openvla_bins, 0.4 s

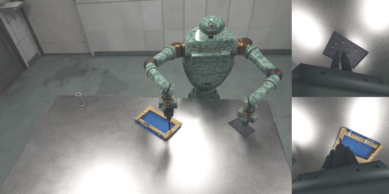R 145 109 1478, 11 75 66, -99 0 15, 35. L 658 187 1548, 11 74 66, -72 -40 57, 8. Base. Camera 1282, -11 -74 -66

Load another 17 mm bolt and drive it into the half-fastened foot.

128 128 128 128 128 128 59 132 138 140 128 129 129 21 128 128 128
